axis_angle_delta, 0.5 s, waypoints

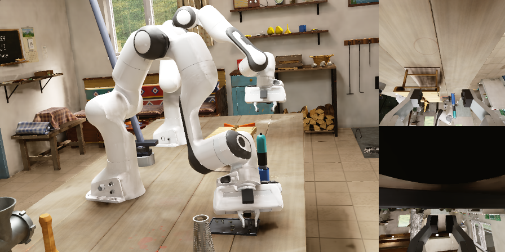R 557 -644 28, 13 -69 -71, 98 19 -1, 11. L 531 337 164, -5 -42 -91, 99 -11 0, 60. Camera 720 -1784 579, -26 94 -22, 97 24 -9

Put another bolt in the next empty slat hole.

right position: 0.0 -0.1 -1.1; rotation: 0.00 -0.44 0.90 0.3
left position: 0.0 0.0 0.0
